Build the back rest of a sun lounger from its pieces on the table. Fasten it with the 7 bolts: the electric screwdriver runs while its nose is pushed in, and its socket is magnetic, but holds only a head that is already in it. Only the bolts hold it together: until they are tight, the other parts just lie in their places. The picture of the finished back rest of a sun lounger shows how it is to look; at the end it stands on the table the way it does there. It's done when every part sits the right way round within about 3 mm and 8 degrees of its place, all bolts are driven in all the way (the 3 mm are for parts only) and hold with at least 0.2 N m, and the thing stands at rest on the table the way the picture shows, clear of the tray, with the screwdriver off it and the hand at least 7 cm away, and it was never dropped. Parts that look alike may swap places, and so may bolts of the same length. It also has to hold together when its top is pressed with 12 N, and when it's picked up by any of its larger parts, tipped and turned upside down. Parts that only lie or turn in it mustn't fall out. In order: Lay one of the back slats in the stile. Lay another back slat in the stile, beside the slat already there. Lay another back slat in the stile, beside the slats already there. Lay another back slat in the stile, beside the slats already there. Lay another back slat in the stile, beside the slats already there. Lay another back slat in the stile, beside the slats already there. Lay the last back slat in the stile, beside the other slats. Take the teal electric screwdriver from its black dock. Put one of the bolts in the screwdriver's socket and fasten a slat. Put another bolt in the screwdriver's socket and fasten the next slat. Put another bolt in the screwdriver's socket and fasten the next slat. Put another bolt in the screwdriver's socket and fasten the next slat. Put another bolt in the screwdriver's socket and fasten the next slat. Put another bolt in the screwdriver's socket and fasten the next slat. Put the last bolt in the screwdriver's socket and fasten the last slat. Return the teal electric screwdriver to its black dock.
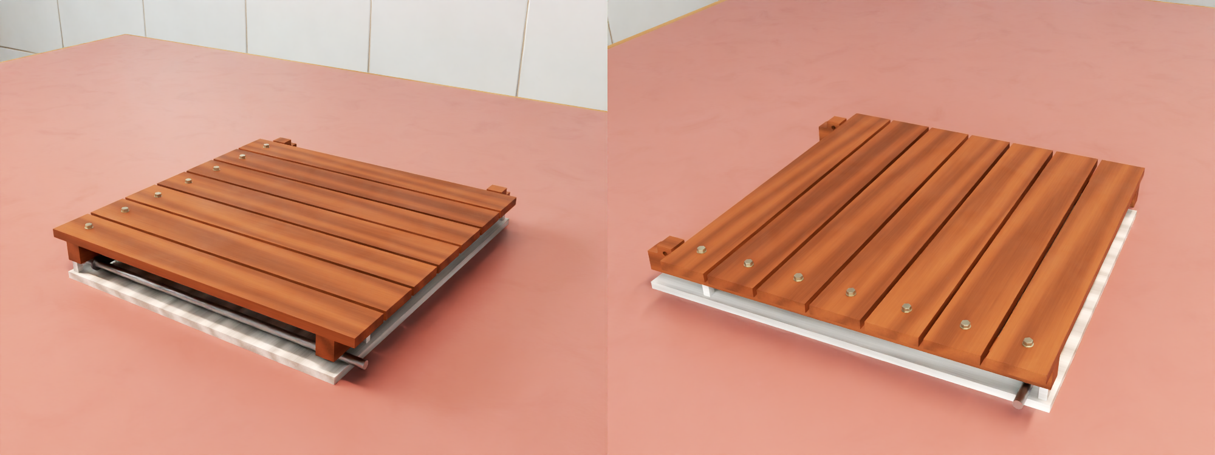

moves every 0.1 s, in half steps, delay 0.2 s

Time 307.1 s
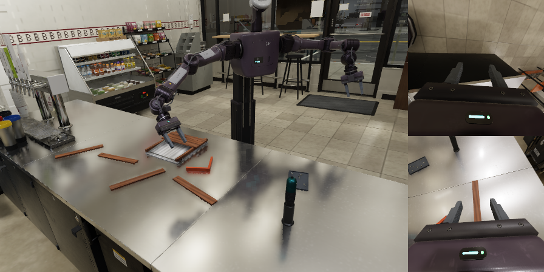C524 R460635519548570447426500433064e474558621 L715621625521594473579467448060e707556718

R506570504e493590503 L501570504e504576494
R501570504e485590506 L501572504e506576493
R501566502e481588507 L501570504e509574495
R501564502e477588507 L501566504e510572494
R500560500e473586508 L499562503e514570492
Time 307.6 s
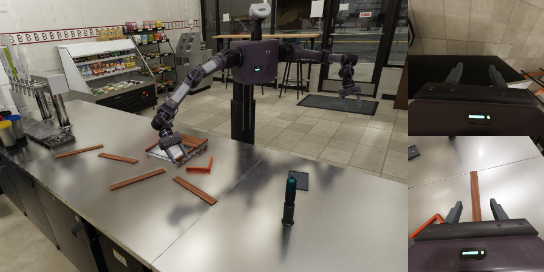C524 R461656519548570447426499433064e477578620 L715641626521594473579467448060e706576718

R497556497e469580508 L499558503e516564492
R494552496e467574509 L501552502e519558493
R492544495e466568507 L501544504e519552493
R491536493e466562507 L501536504e519546493
R493528494e466552507 L501526504e519536493
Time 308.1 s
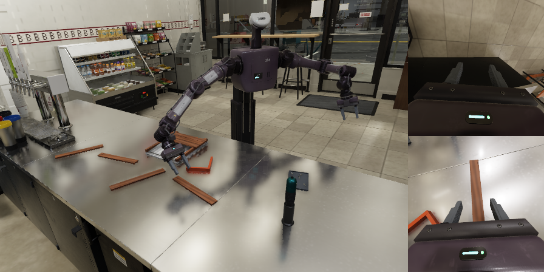C524 R462669520548570447426499433064e478593620 L715655625521594473579467448060e705592718

R494518496e467542509 L501518504e519526493
R497506499e469532508 Le516516492
Re473524508 Le514508492
Re477522507 Le512504493
Re481520505
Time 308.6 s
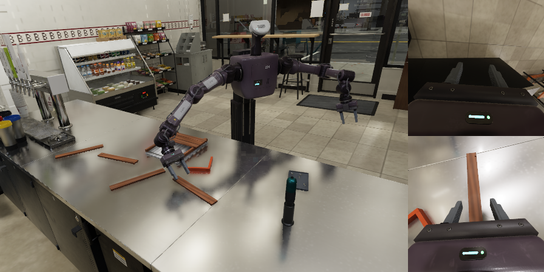C524 R461674519548570447426500433064e476598620 L715660626521594473579467448060e706596718

Re485514506 Le506504493
Re491512504 L501500502
Le502496495
hold
hold
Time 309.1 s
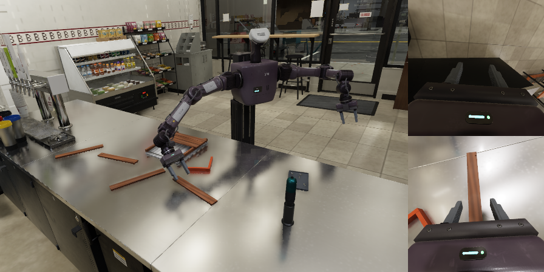C524 R461674519548571448426500432064e474600621 L715660626521594473579467448060e707598718

hold
hold
hold
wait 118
R501498504500500500503
R503502503
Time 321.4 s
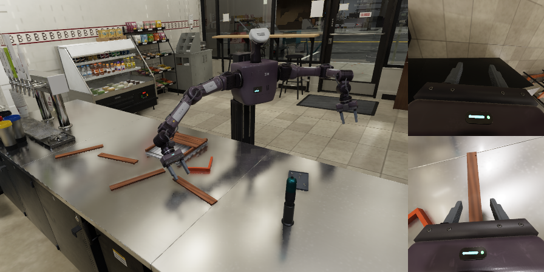C524 R461674519548571448426500432064e474600620 L715660626521594473579467448060e707597718

R504508505500500500494
R504516505
R504522505498500501488
R505526507
R505526507500500500500
